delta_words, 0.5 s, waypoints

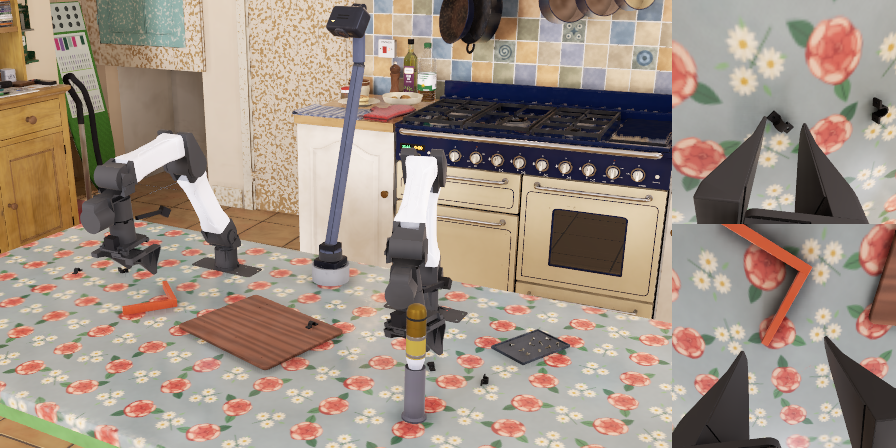R -472 720 1830, 4 100 8, 88 1 -47, 75. L 200 801 1556, 17 98 -8, 66 -17 -73, 34. Camera 1600, 0 32 95, 100 1 0

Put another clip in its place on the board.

R right 0 tipaway 0 L left 2 up 4 tipnear 11 ccw 28 tipleft 9 close 5
